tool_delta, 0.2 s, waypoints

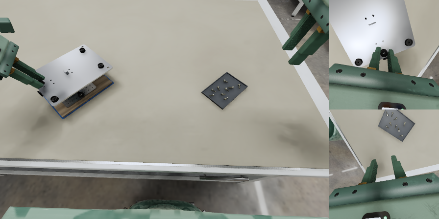R 271 214 268, 0 100 0, 11 0 99, 36. L -373 345 302, 33 94 8, 24 0 -97, 19. Base. Camera 448, 0 86 51, 100 0 0

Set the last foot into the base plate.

R500500500 L497500507500500500496 B500500500
